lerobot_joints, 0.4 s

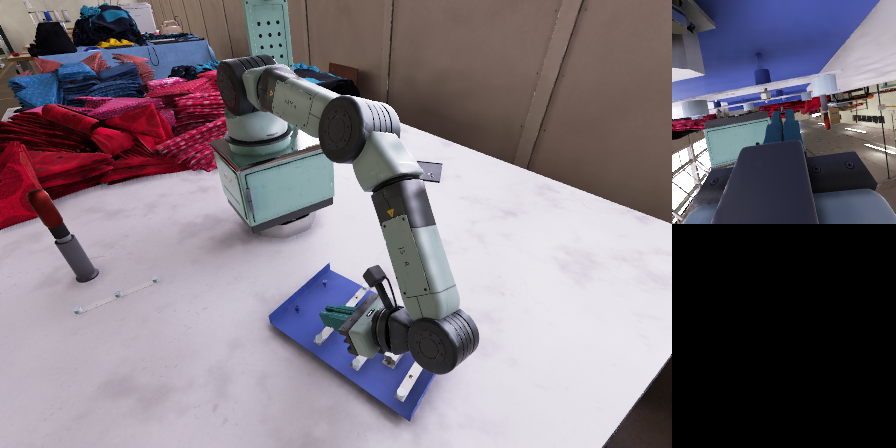R joints -7 86 -19 51 -2 103 -23, 429 -108 65, -85 -28 -45, 32 -95 0, 6. Camera 772 -309 553, -69 44 -58, 56 83 -3
{"j1.pos": -6.7, "j2.pos": 86.4, "j3.pos": -19.0, "j4.pos": 51.4, "j5.pos": -2.4, "j6.pos": 103.2, "j7.pos": -23.4, "grip.pos": 7}

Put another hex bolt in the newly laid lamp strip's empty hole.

{"j1.pos": -6.5, "j2.pos": 87.4, "j3.pos": -18.9, "j4.pos": 50.2, "j5.pos": -2.5, "j6.pos": 103.3, "j7.pos": -23.4, "grip.pos": 4}
